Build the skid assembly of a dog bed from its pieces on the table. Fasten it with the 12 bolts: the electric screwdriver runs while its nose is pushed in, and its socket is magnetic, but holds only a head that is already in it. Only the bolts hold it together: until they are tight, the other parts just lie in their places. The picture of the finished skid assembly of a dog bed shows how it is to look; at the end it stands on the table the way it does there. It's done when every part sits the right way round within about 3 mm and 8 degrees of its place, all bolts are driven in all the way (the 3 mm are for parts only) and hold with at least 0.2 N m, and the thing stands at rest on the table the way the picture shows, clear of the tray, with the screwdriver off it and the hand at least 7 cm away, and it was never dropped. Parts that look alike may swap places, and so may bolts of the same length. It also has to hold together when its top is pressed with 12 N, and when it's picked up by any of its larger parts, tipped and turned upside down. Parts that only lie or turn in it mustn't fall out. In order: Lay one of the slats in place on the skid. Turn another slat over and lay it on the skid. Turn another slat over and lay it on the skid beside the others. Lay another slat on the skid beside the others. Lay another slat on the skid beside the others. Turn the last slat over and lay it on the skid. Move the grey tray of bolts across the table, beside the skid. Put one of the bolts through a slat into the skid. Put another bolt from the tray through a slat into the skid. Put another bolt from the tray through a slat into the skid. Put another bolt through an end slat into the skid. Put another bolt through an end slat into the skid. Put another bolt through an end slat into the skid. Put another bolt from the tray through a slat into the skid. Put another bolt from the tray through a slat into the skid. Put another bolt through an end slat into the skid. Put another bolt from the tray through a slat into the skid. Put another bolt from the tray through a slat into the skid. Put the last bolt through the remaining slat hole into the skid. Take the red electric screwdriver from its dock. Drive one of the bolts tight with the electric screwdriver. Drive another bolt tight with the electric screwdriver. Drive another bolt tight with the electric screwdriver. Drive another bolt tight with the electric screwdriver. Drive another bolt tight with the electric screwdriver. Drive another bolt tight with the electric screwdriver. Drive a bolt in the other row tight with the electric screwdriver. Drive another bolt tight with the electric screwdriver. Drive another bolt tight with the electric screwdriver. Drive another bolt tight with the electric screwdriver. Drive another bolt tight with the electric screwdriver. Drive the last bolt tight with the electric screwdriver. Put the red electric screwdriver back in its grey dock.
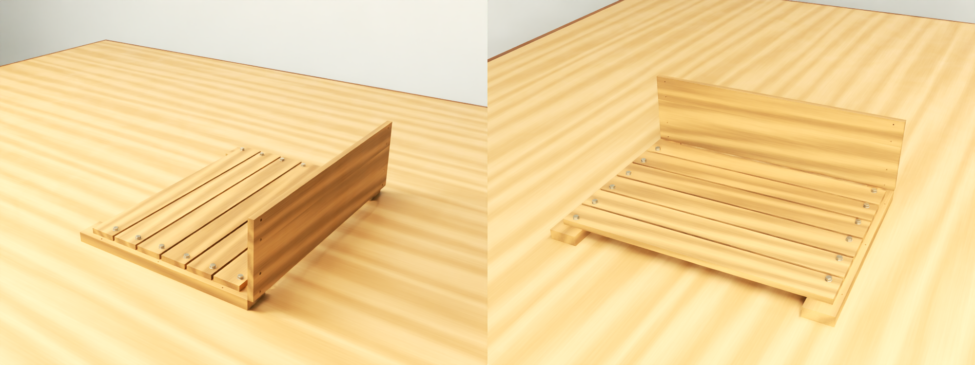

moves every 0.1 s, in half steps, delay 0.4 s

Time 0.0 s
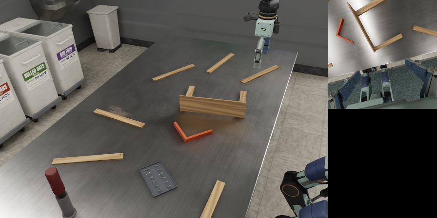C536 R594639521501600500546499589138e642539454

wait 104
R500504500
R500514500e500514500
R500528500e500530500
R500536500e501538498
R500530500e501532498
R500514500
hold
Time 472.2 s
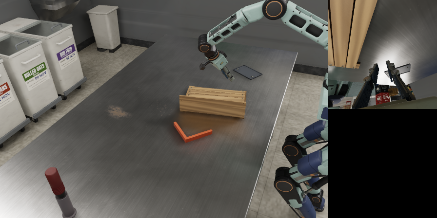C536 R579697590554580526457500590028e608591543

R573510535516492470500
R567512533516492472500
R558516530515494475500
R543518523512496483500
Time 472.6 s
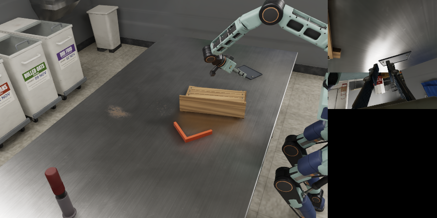C536 R597699599569561538452500588028e605595541

R521518511505498491500
R505516504
R500510500
hold
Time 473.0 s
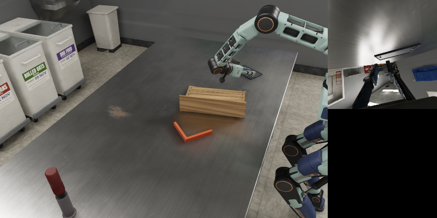C536 R611703606578540548447500585028e601605540

hold
hold
hold
hold
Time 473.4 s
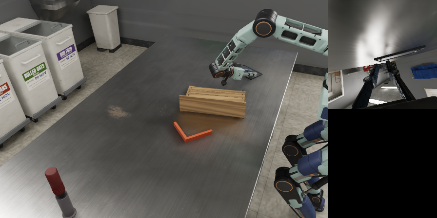C536 R612705607578539549447500585028e600608540

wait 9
R500500500500500500483
R499502502493500496500
R499504504481500487500
R499506504483500488500
R500506500
R500504500
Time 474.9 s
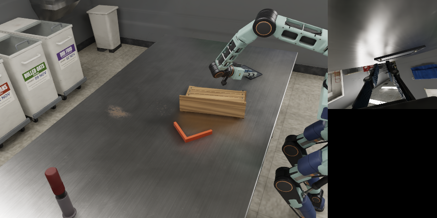C536 R612705607579539548447503585014e600608541

R499506502
R499506502
R500506500
R501506498
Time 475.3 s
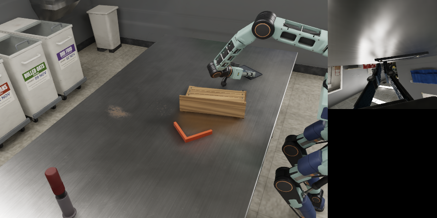C536 R612706607581538545447512584011e600611543

hold
R500502500
R500502500498500499496
hold
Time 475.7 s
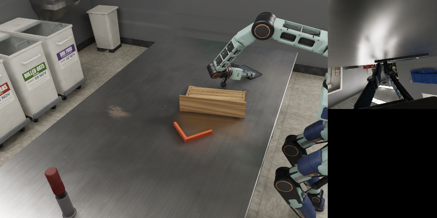C536 R612707607581538545447512584011e600612543

hold
R498502499499500502497
R497502501
R496502505
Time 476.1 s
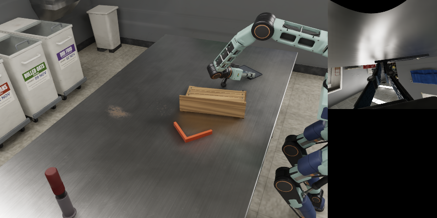C536 R612707607581538545448512584007e600612543

R494500506
R493500508
R496500507
R498500506
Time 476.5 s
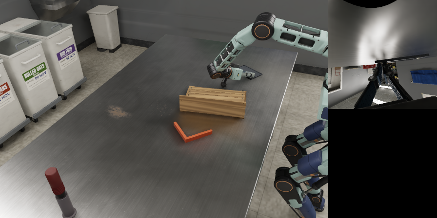C536 R612707607581538545448512584006e600612543

R499500502500498500505
hold
hold
hold
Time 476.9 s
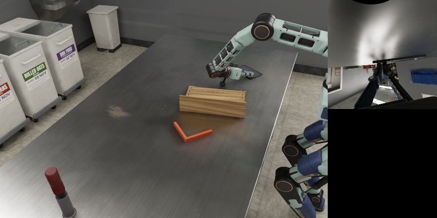C536 R611707608581539545448512584006e600613544

R500498500502500501500
R501492498507500504500
R501488498512500508500e504478495
R501488498514500509500
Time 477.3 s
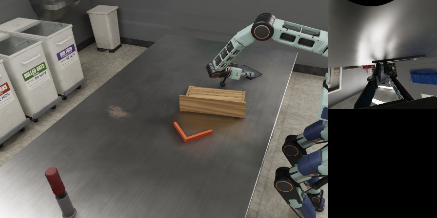C536 R611707609580539545447512584011e600613544

R503494499512502508517
R501498498507500504500
hold
R500500500
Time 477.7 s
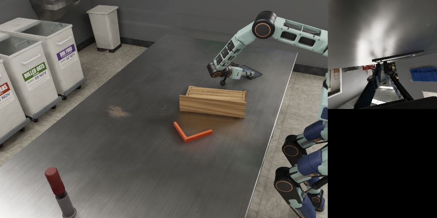C536 R611705608578539548446504584011e601609542

hold
hold
hold
hold
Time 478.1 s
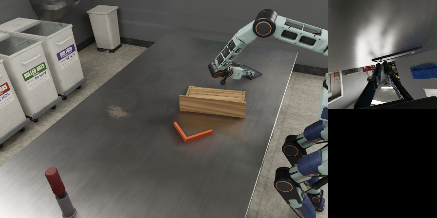C536 R611705608578539549446500584016e600608542

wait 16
R500500500500500500483
hold
R500504500
R500506500
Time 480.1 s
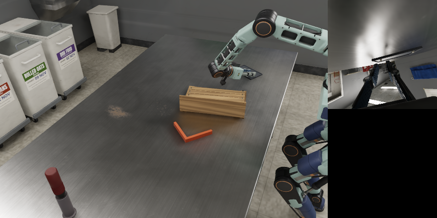C536 R611705608578539549446500584028e600608542

R500508500
R500508500
R500508500
R498508499
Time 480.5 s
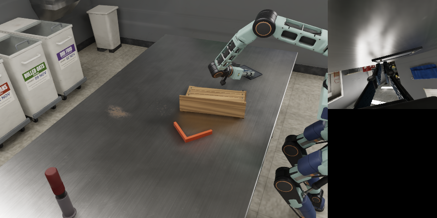C536 R611705608578539549446500584011e600608542

R498506499
R500504500502502501500
R502502501502502501489
R502502501500500500500
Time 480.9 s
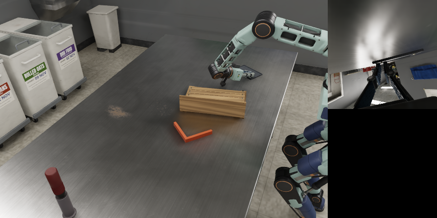C536 R611707608578539549446500584011e600610542

R500502500498498499500
hold
hold
hold
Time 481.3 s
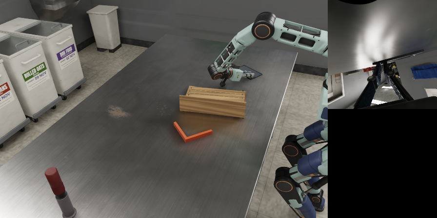C536 R611708608578539549447499585007e600611542

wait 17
R500498500
R500488500
R494476498499500504500
R472474482494500511500
R448478466488502517500
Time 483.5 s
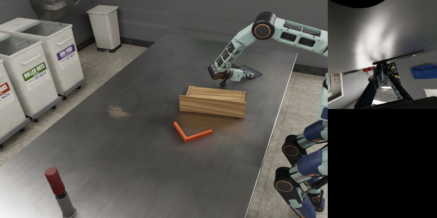C536 R611708608578539549446500584006e600611542

R431480454484502524500
R426482450482502528500
R424484445479500531500
R419488445479500531500
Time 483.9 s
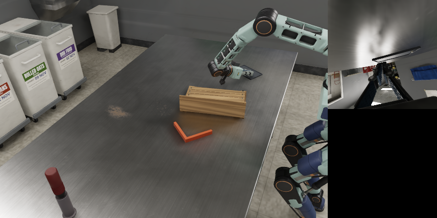C536 R607703605575545548446500584006e601604540

R415490446479502531500
R412492447479502531500
R413492450480500533500
R414490448480500533500
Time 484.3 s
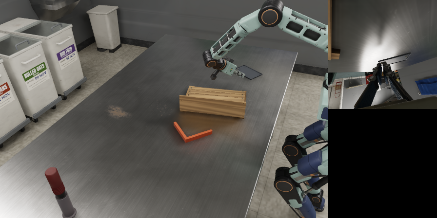C536 R591699594564566540447500585006e605593539

R415490446478500533500
R415492446479500531500
R413496445478500533500
R415498446478500533500
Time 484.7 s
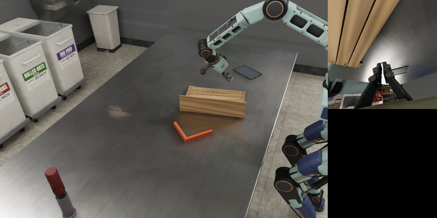C536 R572697583546584529447500585006e608588539

R417498447478500533500
R417498447478500533500
R415498446478500533500
R416500449481502532500
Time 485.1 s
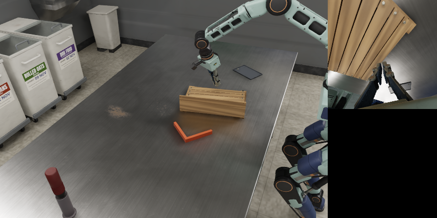C536 R553696571525596514447501585006e610587541

R419504452482500530500
R427510454482500528500
R440514465486500523500
R458518475490500518500
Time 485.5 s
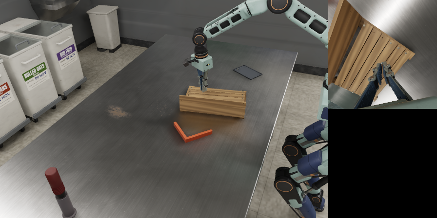C536 R537695560505600501447502585006e611587543

R479522487
R495520496
hold
R502504501
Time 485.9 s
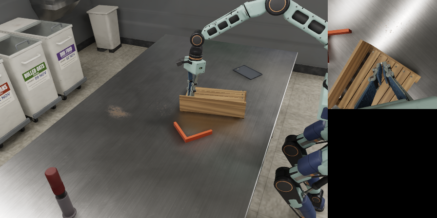C536 R520697550484598488446502584006e610592546

hold
hold
hold
hold
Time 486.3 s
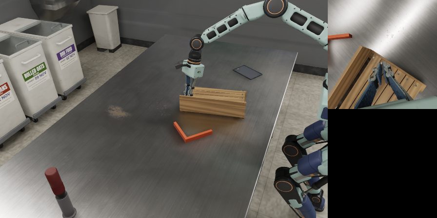C536 R519700549482597486446502584006e609593547

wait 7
R500502500
R500504500496500501500
R500508500
R500506500496500501500
R501504498
R500504500497500497500
R500504500499500496500
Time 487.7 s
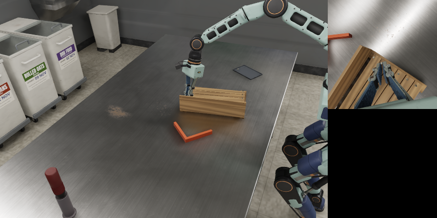C536 R519701549482597485447503584006e609594548

R500502500504500495500
R500500500507500498500
R500500500508500503500
R500502500506500506500
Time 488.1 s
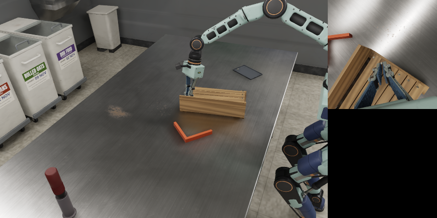C536 R519702549483597483447506584006e609596548

R500502500501500509500
R499502502497500508500
R499502502492500506500
R497502501491500503500
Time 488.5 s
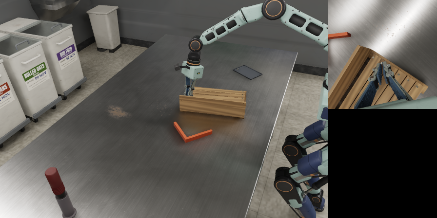C536 R519702549483598487447501585006e609594546

R498502499490500499500
R498502499494500494500
R499504497499500491500
R499504497503500492500
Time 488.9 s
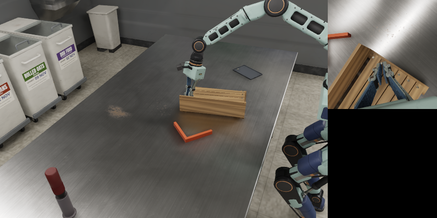C536 R519702549478596484446502584006e611594550

R501504498504500499500
R500502500505500504500
R500504500
hold
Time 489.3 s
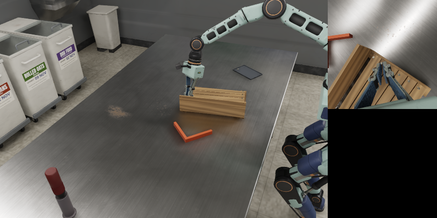C536 R519702549483597481447507584006e609597549

hold
hold
hold
hold
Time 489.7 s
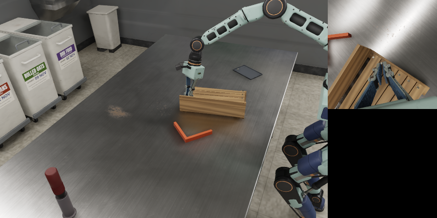C536 R519702549481597484447504584006e609595548

hold
hold
hold
hold
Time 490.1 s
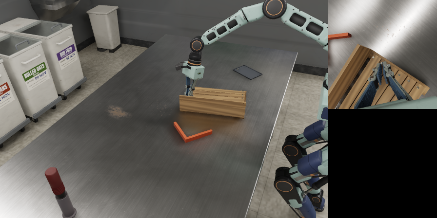C536 R519702549482597484447504584006e609595548

hold
hold
hold
hold
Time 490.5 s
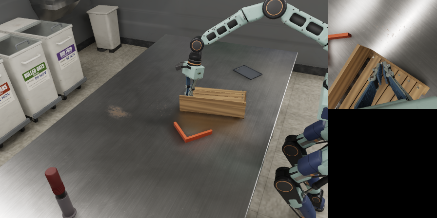C536 R519702549482597484447504584006e609595548

hold
hold
hold
hold
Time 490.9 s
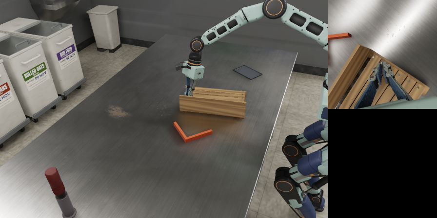C536 R519702549482597484447504584006e609595548

hold
hold
hold
R500504500500500500514
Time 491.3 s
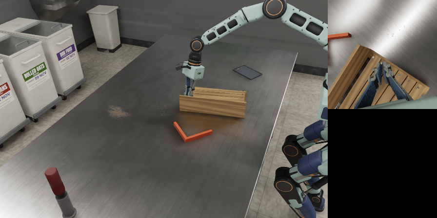C536 R519702549482597484447504584006e609595548

R500504500500500500505
hold
hold
hold
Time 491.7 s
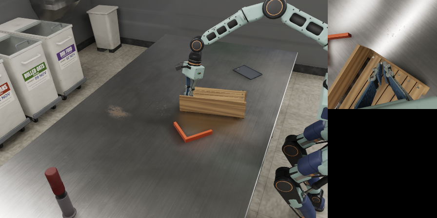C536 R519702549482597484447504584006e609595548

hold
R500502500
R502496501
R504490501
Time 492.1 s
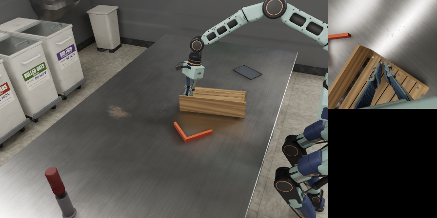C536 R519702549481597484447503585011e609595548

R504484501
R509482510501500496500
R526482530508498488500
R545486549513498481500
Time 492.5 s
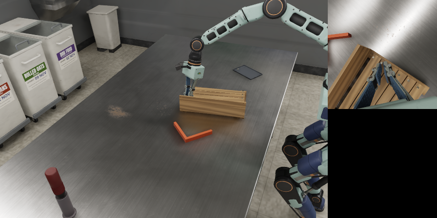C536 R519702549482597484447504584011e609595548

R556490561516498476500
R563494570520496471517
R568496575522496467500
R571498577522496467500
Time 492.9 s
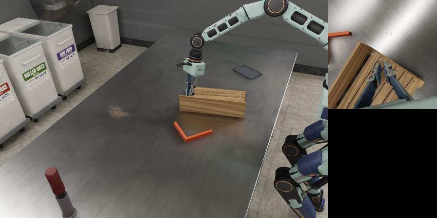C536 R522698552485598487446503584011e610592548

R573500577523496470500
R576500576523496468500
R575500573523496468500
R571500572523496468500
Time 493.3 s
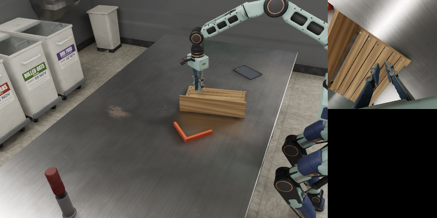C536 R535697567505600500445503584028e609592546

R572500575523496468500
R572504575523496468500
R574504575525496468500
R574504575525496470500
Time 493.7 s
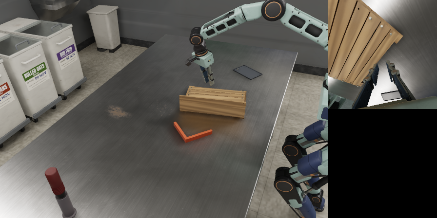C536 R553697585530594519443502582028e607595545

R576506576525496470500
R576508576525496470500
R572508575525494470500
R569510572523494470500
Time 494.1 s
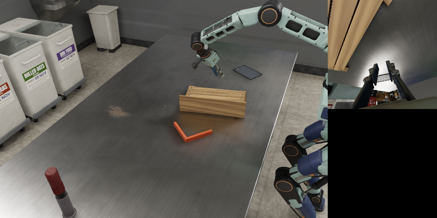C536 R568697601549580535441501581028e604601544

R564512568522496472500
R556514559521496475500
R547516549517496480500
R532518536513496487500
